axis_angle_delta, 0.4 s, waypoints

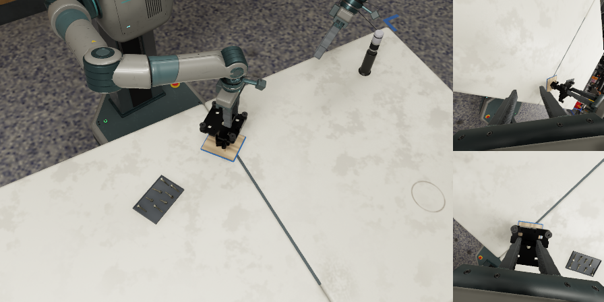R 632 14 919, -1 1 -100, 50 -87 -1, 39. L 612 400 964, 4 -59 -81, 50 -69 53, 60. Base. Camera 1322 -527 2128, -42 32 -85, 59 81 1

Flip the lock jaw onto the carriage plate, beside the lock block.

right position: 0.1 -0.1 -1.0; rotation: -0.76 -0.52 0.40 0.3; gripper: 2.6
left position: -0.4 11.9 -0.9; rotation: 0.92 -0.40 -0.04 26.9
base: 0.0 0.0 0.0
